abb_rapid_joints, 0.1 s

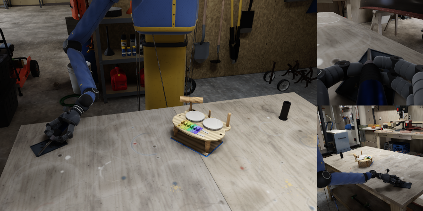R joints 2 43 -39 94 45 -37 132, 771 -531 34, 84 -43 -35, -45 -89 1, 13, tips 0 -21 158, 15 15 158, -15 15 159. Torso joints 872. Base. Camera 1749 16 793, -87 -3 -50, -4 100 0
MoveAbsJ [2.5,43.1,-39.2,93.6,44.6,-37.3,132.5], vmax, fine, tool0;
g_MoveTo 13.2;
Set_thumb [0.0,-20.9,157.7];
Set_index [15.2,14.8,158.4];
Set_middle [-15.2,14.7,159.1];
Set_torso [871.8];
Set_base [0.0,0.0,0.0];

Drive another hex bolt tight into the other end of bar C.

MoveAbsJ [2.8,42.9,-39.0,93.4,43.9,-37.9,132.6], vmax, fine, tool0;
g_MoveTo 0.3;
Set_thumb [0.0,-4.9,149.7];
Set_index [15.2,1.7,151.6];
Set_middle [-15.2,2.3,152.2];
Set_base [0.0,-0.2,0.0];
